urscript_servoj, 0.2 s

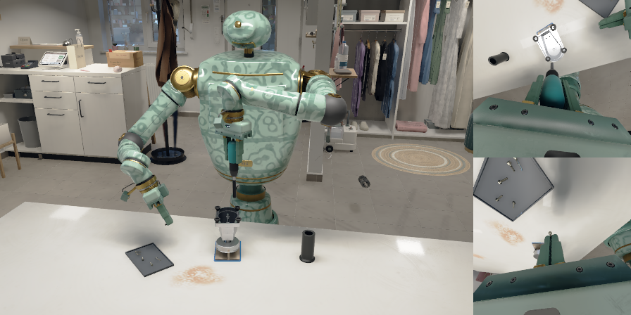R joints 35 38 -35 97 102 -102 -48, 459 -193 89, -1 46 -89, -93 -34 -17, 2. L joints 94 14 -80 106 134 -126 106, 394 8 293, 0 1 -100, -50 -87 -1, 34. Torso joints 342. Base. Camera 1554 244 735, -92 -18 -35, -19 98 0
servoj([0.6149, 0.6706, -0.6166, 1.6930, 1.7746, -1.7816, -0.8324]) # right
rq_move(251) # right
servoj([1.6379, 0.2451, -1.3892, 1.8445, 2.3402, -2.1927, 1.8444]) # left
rq_move(175) # left
set_torso([0.342])
set_base([0.000, 0.000, 0.0000])

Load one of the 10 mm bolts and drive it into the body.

servoj([0.5833, 0.7033, -0.6004, 1.7116, 1.8263, -1.7126, -0.5882]) # right
rq_move(255) # right
servoj([1.6686, 0.0959, -1.4049, 1.7497, 2.3314, -2.1619, 1.8822]) # left
rq_move(198) # left
set_base([0.000, 0.000, -0.0001])
